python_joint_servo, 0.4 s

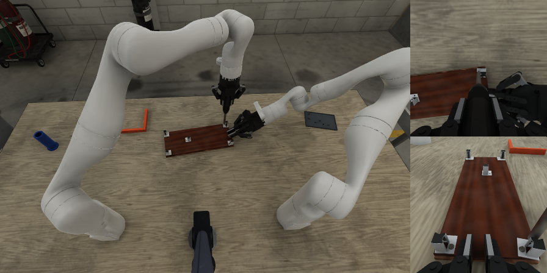R joints -40 71 -42 107 -22 40 134, 433 -162 37, -15 85 -50, 98 17 0, 13. L joints 41 51 -14 52 11 78 -52, 494 -127 185, 0 0 -100, 0 -100 0, 28. Camera -90 -4 813, 55 -3 -84, -5 -100 0
right.servo_j([-0.706, 1.238, -0.734, 1.869, -0.385, 0.698, 2.336])
right.gripper.move(0.013)
left.servo_j([0.716, 0.885, -0.242, 0.900, 0.189, 1.370, -0.907])
left.gripper.move(0.028)

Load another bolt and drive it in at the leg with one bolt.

right.servo_j([-0.704, 1.238, -0.733, 1.870, -0.385, 0.692, 2.336])
left.servo_j([0.714, 0.885, -0.241, 0.912, 0.189, 1.357, -0.907])
left.gripper.move(0.000)
